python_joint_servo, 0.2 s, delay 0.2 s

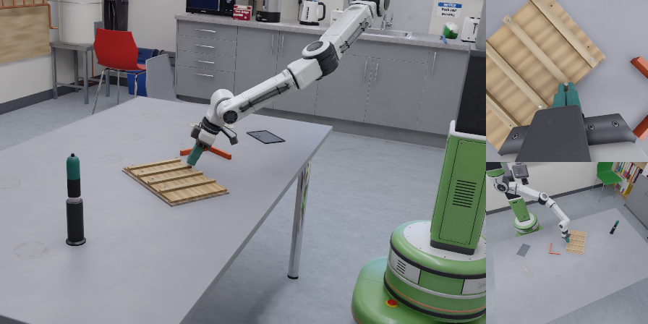R joints -81 63 106 46 -91 -37 11, 779 452 44, 42 9 -90, 40 -91 9, 6. Torso joints 540. Base. Camera 59 2062 682, 30 -89 -34, -94 -34 7
arm.servo_j([-1.406, 1.103, 1.855, 0.797, -1.593, -0.638, 0.194])
arm.gripper.move(0.006)
torso.move(0.540)
base.move(0.000, 0.000, 0.000)

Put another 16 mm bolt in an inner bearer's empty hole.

arm.servo_j([-1.402, 1.099, 1.852, 0.789, -1.595, -0.639, 0.201])
